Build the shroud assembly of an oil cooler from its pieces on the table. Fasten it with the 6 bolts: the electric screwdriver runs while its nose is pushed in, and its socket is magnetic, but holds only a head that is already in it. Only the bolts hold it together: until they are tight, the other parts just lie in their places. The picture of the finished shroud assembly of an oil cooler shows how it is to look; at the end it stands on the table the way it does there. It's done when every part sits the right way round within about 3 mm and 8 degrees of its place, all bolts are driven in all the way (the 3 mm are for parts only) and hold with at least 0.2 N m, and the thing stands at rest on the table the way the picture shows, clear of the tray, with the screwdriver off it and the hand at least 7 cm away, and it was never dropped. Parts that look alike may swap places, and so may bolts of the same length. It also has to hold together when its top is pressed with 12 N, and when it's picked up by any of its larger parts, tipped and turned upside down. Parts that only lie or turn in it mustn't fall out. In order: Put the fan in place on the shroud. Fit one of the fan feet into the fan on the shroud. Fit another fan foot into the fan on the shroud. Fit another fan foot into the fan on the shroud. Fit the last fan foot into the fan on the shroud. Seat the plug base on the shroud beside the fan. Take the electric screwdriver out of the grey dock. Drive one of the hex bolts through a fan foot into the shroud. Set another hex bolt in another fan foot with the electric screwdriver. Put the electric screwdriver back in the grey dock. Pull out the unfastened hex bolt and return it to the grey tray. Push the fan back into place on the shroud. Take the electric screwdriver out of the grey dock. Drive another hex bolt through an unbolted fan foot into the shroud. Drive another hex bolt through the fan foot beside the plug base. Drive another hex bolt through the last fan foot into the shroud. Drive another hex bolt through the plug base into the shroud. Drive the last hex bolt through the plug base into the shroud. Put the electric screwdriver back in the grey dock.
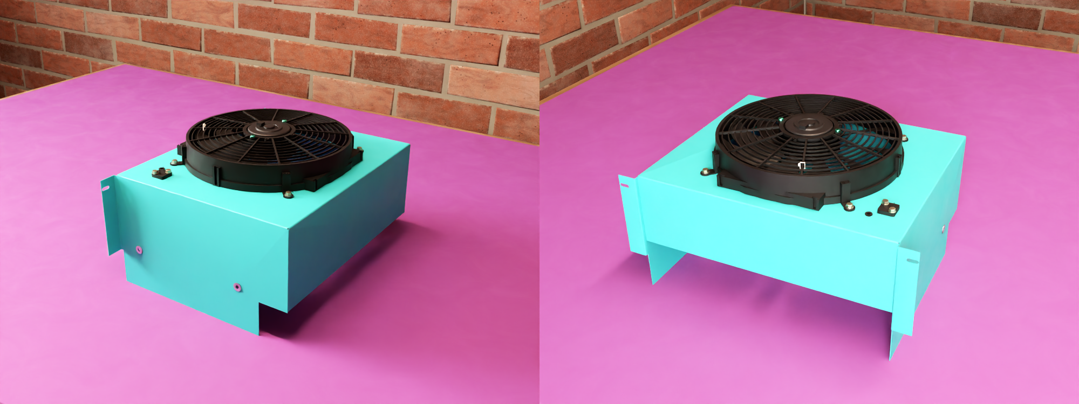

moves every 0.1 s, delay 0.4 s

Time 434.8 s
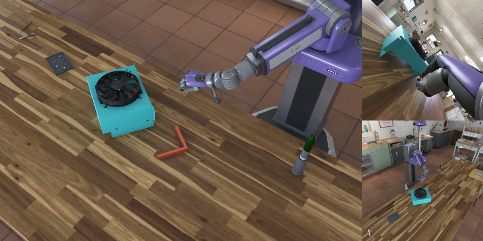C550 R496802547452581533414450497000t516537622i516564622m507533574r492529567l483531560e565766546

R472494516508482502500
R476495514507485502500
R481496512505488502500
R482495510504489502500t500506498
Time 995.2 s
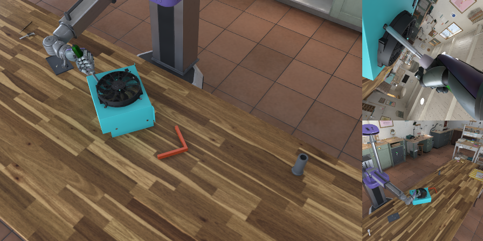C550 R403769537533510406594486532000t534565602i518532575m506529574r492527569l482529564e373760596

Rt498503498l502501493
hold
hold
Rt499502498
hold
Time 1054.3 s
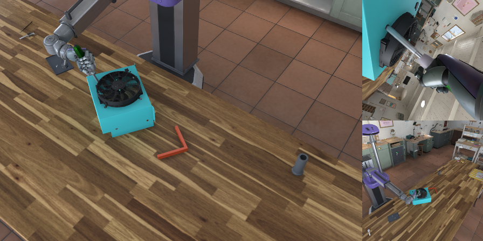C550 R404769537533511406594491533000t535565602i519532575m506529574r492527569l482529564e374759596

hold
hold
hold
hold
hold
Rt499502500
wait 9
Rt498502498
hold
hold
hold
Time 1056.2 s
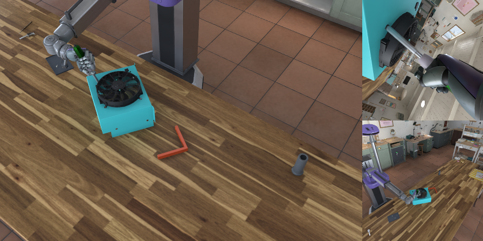C550 R404769537533511406594491533000t535565601i519532575m506529574r492527569l482529564e374759596

Rt499502499
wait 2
Rt499502500
hold
R499499501
R497499501
R497499501
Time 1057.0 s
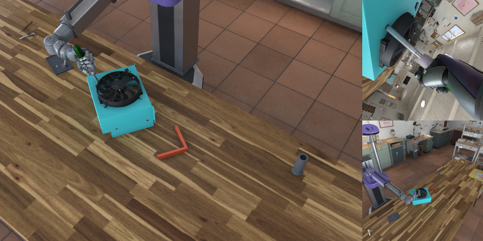C550 R404769537533511406594491533000t535565602i519532575m506529574r492527569l482529564e374759596

hold
R500498501
R502497502t499501499
R504496503
R504496503t498501499
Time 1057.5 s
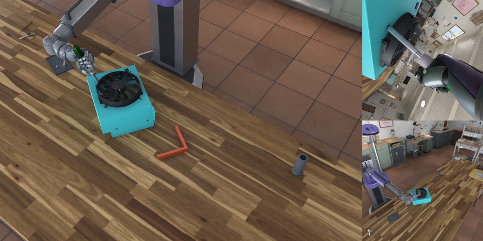C550 R403769537533511406594490532000t535565602i519532575m506529574r492527569l482529564e373760596

hold
Rt498502499
R500498501
R498498501
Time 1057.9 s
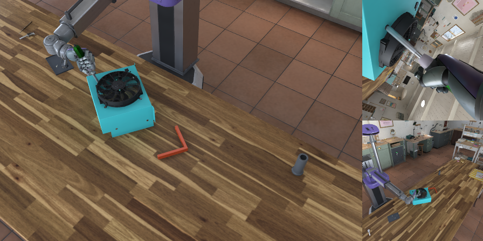C550 R404769537533511406594491532000t535565602i519532575m506529574r492527569l482529564e374759597

R498499501
hold
Rt498503499
hold
R500498501
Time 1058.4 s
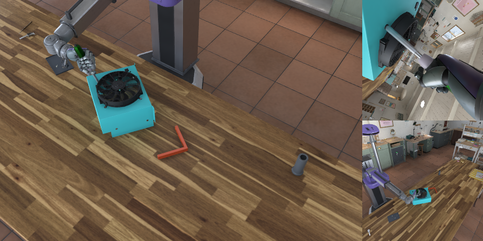C550 R404769537533510406594491533000t535565602i519532575m506529574r492527569l482529564e374759596

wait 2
R499498501
R497499501t498503498
R497499501
hold
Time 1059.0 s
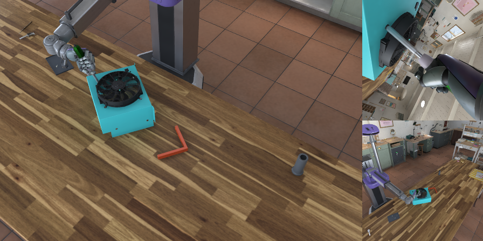C550 R404769537533511406594491533000t535565602i518532575m506529574r492527569l482529564e374759596

R500498501
R502497502
R503496502t497502499
R503496502
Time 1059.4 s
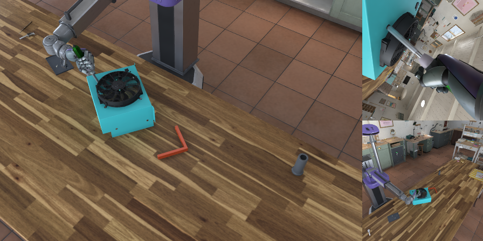C550 R403769537533511406594490532000t535566602i518532575m506529574r492527569l482529564e373760596

R503496502
hold
R500497502
R498499501t498503498
R498499501
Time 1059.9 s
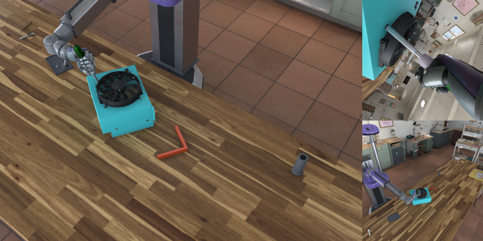C550 R404769537533510406594491532000t534565602i518532575m506529574r492527569l482529564e374759596

hold
R499498501t499502499
hold
hold
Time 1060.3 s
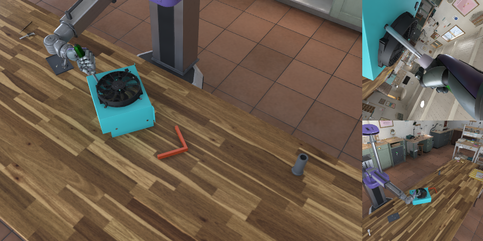C550 R404769537534510406594491533000t534565602i518532575m506529574r492527569l482529564e374759596

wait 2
R498499501
R497499501
R498499501
hold
R502498502
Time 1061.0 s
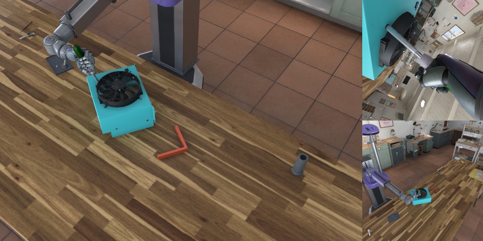C550 R403769537533510406594490532000t534565602i518532575m506529574r492527569l482529564e373760596

R503497502
R504496503
hold
R502497502t499503499
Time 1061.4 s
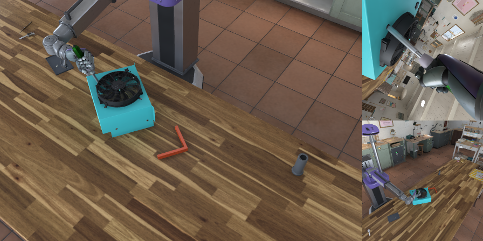C550 R403769537533511406594490532000t534565602i518532575m506529574r492527569l482529564e373760596

R500498501
R499498501
R498499501
Rt499503498
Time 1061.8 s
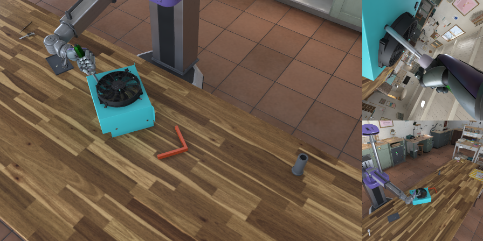C550 R404769537533510406594491533000t534565602i518532575m506529574r492527569l482529564e374759597

hold
hold
hold
Rt499503498
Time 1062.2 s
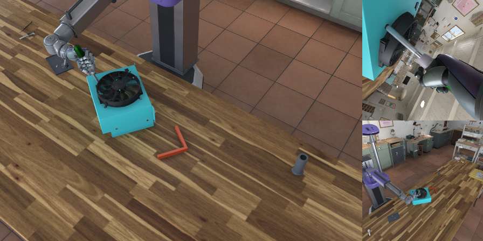C550 R404769537534510406594491533000t535565602i518532575m506529574r492527569l482529564e374759596

hold
hold
hold
hold
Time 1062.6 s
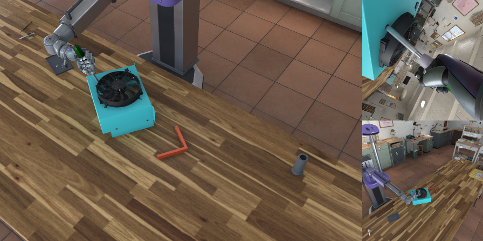C550 R404769537533511406594491533000t535565602i518532575m506529574r492527569l482529564e374759596

hold
hold
Rl502499493
hold
hold
Rl502500493
Rt499502498
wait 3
Rt499502499
hold
Rl502501493
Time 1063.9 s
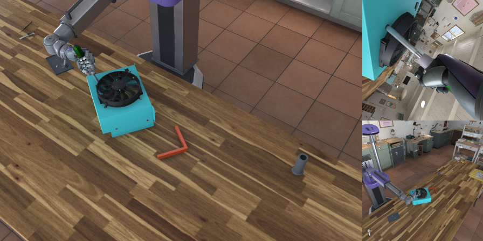C550 R404769537534511406594491533000t535566601i518532575m506529574r492527569l482528564e374759596

Rt499502500
hold
hold
hold
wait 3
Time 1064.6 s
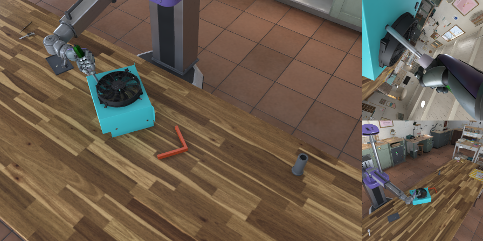C550 R404769537533511406594491533000t535565602i518532575m506529574r492527569l482529564e374759596

hold
hold
Rt499503498
hold
hold
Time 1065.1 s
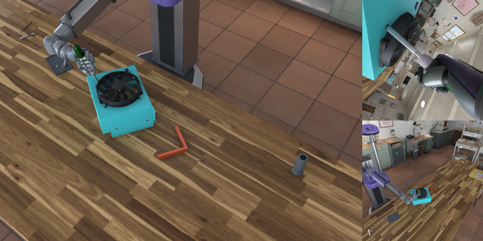C550 R404769537533511406594491533000t535565602i518532575m506529574r492527569l482529564e374759596

hold
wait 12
Rl502501493
hold
hold
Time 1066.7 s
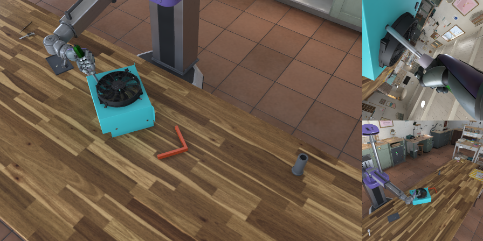C550 R404769537533511406594491533000t535565602i518532575m506529574r492527569l482529564e374759596

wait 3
Rt498503498
hold
hold
Rt499502498
hold
hold
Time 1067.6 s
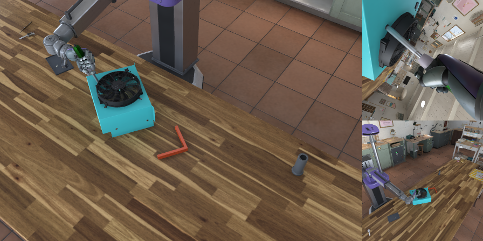C550 R404769537533511406594491533000t535566601i518532575m506529574r492527569l482529564e374759596

Rl502501492
hold
Rt499502500
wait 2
Rt499502499
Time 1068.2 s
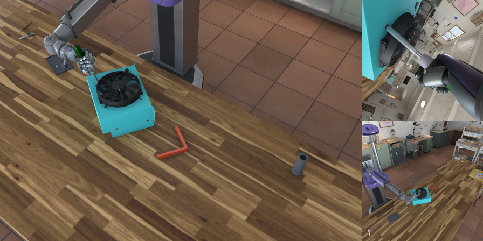C550 R404769537533511406594491533000t535566601i518532575m506529574r492527569l482529564e374759596

hold
hold
hold
hold
hold
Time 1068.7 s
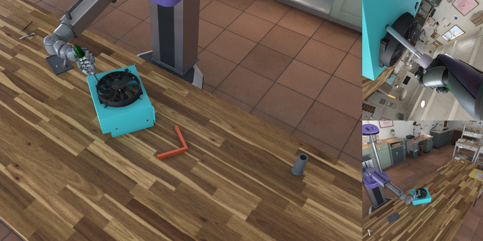C550 R404769537533511406594491533000t535565602i518532575m506529574r492527569l482529564e374759596

hold
hold
Rl502500493
hold
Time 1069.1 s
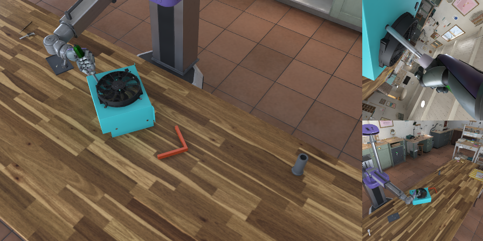C550 R404769537533511406594491533000t535565602i518532575m506529574r492527569l482529564e374759596

hold
hold
hold
hold
hold
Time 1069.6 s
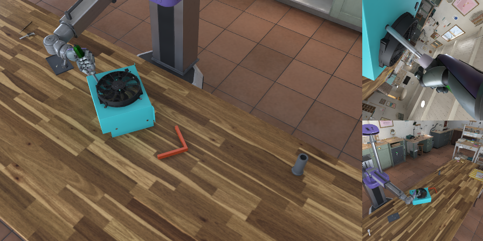C550 R404769537533511406594491533000t535565602i518532575m506529574r492527569l482529564e374759596

hold
hold
hold
hold
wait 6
